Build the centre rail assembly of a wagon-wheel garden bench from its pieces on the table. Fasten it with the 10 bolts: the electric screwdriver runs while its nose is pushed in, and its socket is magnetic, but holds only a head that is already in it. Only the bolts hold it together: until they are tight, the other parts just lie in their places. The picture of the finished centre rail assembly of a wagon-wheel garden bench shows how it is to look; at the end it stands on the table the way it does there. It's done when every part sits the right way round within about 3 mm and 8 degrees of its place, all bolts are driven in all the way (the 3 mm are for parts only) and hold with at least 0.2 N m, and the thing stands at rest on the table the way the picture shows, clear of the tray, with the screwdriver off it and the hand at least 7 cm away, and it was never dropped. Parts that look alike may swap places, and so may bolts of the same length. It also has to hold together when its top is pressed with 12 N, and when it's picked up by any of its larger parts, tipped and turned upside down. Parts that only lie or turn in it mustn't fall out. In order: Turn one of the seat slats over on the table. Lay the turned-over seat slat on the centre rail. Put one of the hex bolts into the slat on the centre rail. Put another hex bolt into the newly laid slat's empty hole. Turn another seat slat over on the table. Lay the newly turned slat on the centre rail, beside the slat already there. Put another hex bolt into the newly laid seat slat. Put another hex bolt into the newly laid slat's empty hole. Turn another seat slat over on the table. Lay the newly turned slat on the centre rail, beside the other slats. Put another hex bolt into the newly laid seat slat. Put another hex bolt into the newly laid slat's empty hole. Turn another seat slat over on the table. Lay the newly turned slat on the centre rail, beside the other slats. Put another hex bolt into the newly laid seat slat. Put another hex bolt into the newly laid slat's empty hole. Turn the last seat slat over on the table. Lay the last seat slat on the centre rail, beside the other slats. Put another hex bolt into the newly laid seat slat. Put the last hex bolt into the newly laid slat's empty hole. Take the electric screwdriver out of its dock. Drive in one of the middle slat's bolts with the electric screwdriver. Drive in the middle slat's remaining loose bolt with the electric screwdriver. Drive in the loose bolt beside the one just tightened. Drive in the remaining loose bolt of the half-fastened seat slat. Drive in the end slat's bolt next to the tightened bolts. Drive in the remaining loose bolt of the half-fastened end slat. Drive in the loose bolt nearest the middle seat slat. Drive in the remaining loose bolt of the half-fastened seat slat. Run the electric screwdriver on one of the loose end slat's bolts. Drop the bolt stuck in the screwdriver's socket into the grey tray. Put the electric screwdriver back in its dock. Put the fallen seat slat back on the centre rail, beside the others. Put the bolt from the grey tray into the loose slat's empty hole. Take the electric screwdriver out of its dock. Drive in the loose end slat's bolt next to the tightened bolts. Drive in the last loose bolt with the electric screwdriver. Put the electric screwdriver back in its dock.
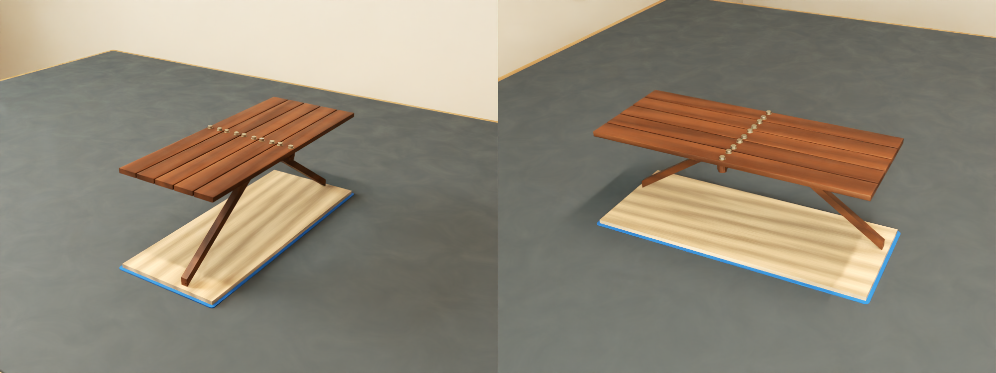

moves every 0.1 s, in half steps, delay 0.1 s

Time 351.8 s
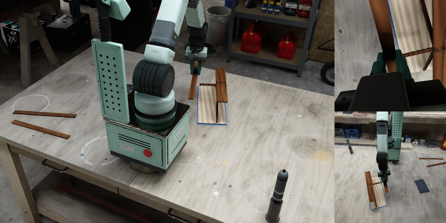C535 R532710625500600508599501486023e510587574

R559510509502488498500
R532520506
R511522504
R502514502502500500500
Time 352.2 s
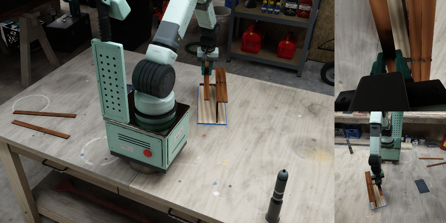C535 R542713626501600508600500493023e518591574

hold
hold
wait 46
R502502502
R509504502
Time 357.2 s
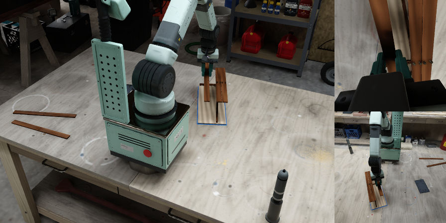C535 R542714626501600509600500493023e519592575

R517510503
R523514502
R525516503
R525516503
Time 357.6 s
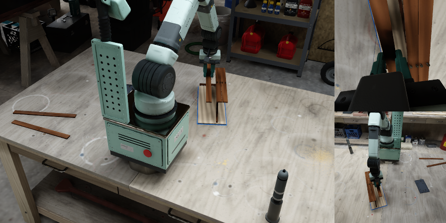C535 R546716627501600509600500493023e522595576

R519512502
R512508500
hold
hold
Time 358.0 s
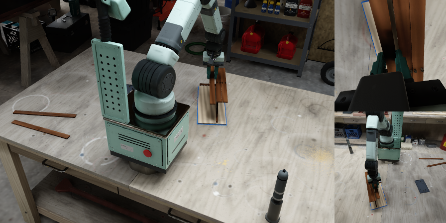C535 R549718627501600509600500493023e524597576

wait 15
R502500502
R505500503498502498500
hold
hold
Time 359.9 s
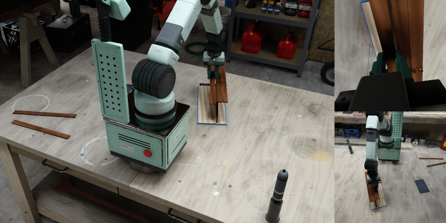C535 R550718627501600509600499493023e524597577

hold
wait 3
R502502500
hold
R500502500
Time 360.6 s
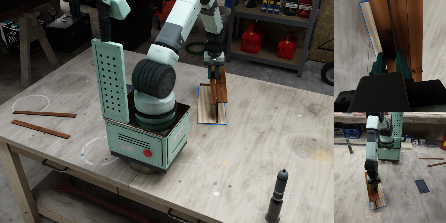C535 R550719627502600508600499492023e523597577

hold
R500502500
hold
R500500500
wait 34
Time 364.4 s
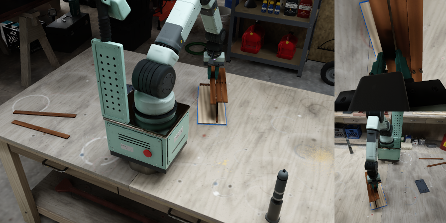C535 R550719628502600508600499492023e523597577

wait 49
R500500500500500500514
R500500500500500500508
hold
hold
R502498500
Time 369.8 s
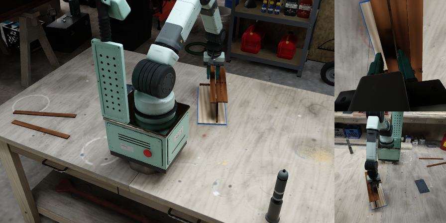C535 R550719628502600508600499492031e523597577

R502490500
R498480502
R483472507498500500500
R464470513496502503500
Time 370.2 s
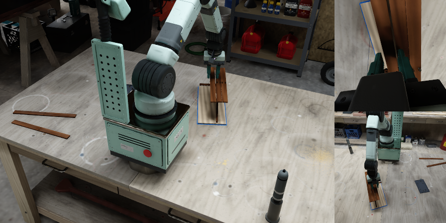C535 R550717628502600508600499492031e523596577

R435484521495504503500
R412504530493504504500
R397520535491504504500
R393526537491506504500
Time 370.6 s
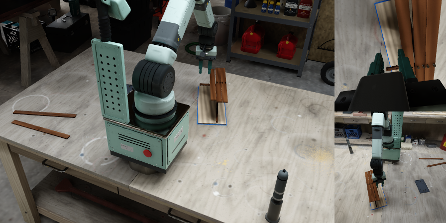C535 R538713632500600505600500490031e515594579

R393526535493506504500
R395526535495506503500
R397526535496506503500
R401528534498504500479
